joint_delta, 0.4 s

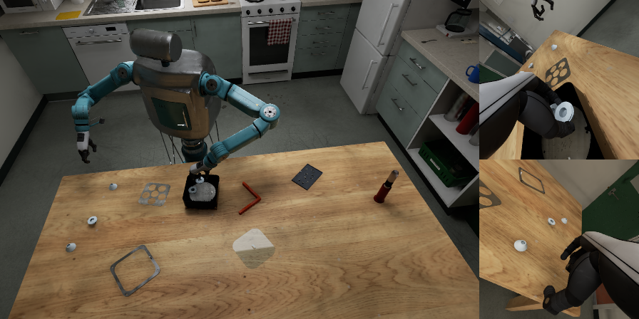R joints 32 58 -20 125 51 -77 27, 480 -289 898, 0 0 -100, 97 26 0, 38, tips 15 10 114, 15 83 115, 7 44 75. L joints 50 76 -58 120 91 -45 -32, 413 262 841, 3 -2 -100, -43 90 -3, 23, tips 15 -20 124, 15 -73 125, 6 -44 68. Torso joints 254. Base. Camera 1125 731 1902, -63 -23 -75, -32 95 -3

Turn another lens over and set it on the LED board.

R499500500500500501500501t500500500i500500500m500500500 L500500500500500500501485t499496500i500503499m500500500 B500500500
